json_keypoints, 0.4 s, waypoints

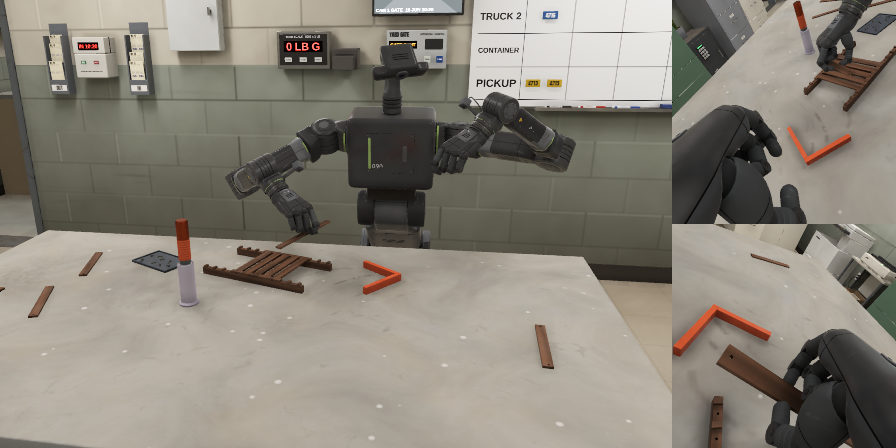R 567 -178 109, -2 26 -96, 67 72 19, 7, tips 17 31 106, 18 62 108, 6 45 63, -10 43 56, -22 42 51. L 482 172 264, -14 -25 -96, -71 70 -8, 18, tips 17 -24 106, 17 -70 107, 6 -44 74, -10 -40 66, -21 -39 59. Base. Camera 1991 135 618, -94 -16 -31, -16 99 -1
{"right": {"points": [568.5, -210.0, 225.1, 557.5, -188.3, 106.8, 575.7, -168.6, 111.9], "thumb": [17.1, 31.0, 106.3], "index": [17.9, 61.6, 107.9], "middle": [6.5, 44.9, 62.6], "ring": [-10.0, 43.1, 55.9], "little": [-21.6, 41.8, 51.0]}, "left": {"points": [499.5, 202.4, 379.1, 468.8, 185.1, 262.9, 495.9, 158.6, 265.9], "thumb": [16.9, -23.8, 106.4], "index": [16.9, -70.1, 107.5], "middle": [6.4, -43.5, 74.1], "ring": [-10.0, -40.0, 66.0], "little": [-21.0, -39.3, 59.5]}, "base": [0.0, 0.0, 0.000]}

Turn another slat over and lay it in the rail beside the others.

{"right": {"points": [583.8, -187.9, 195.9, 571.4, -199.2, 76.7, 580.4, -181.4, 75.8], "thumb": [16.7, 34.0, 104.3], "index": [18.8, 55.5, 104.9], "ring": [-10.1, 43.4, 55.6], "little": [-20.9, 40.9, 51.8]}, "left": {"points": [478.7, 234.7, 376.2, 459.8, 238.3, 256.3, 486.6, 211.2, 257.3], "thumb": [16.9, -23.7, 106.4], "index": [16.8, -70.1, 107.4], "middle": [6.4, -43.3, 73.7], "ring": [-10.0, -39.9, 65.9], "little": [-21.6, -39.6, 59.3]}, "base": [0.0, 0.1, 0.000]}
